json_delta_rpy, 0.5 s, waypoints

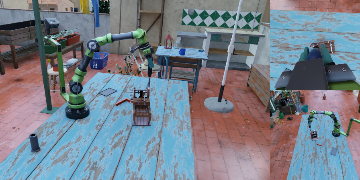R 436 -268 379, 32 -20 -93, -51 -86 0, 39. Camera -461 -1364 811, 53 75 -40, 83 -56 4

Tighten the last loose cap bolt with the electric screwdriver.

{"arm": {"position": {"x": -1.4, "y": -0.2, "z": -7.4}, "rotation": {"roll": -0.4, "pitch": -0.3, "yaw": -0.4}, "grip": 0.00}}
